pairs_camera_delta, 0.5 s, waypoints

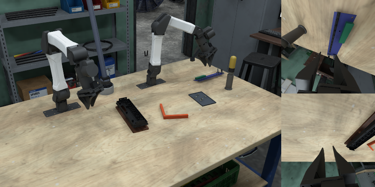R -240 58 1367, 31 91 28, 54 -41 74, 28. L 438 -188 1920, 52 74 42, -46 -18 87, 42. Camera 853, 0 -88 -48

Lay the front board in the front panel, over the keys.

R: grip=-1 | L: position x=-15 y=+38 z=+47 rotation rx=-1.4 ry=-5.4 rz=+3.1
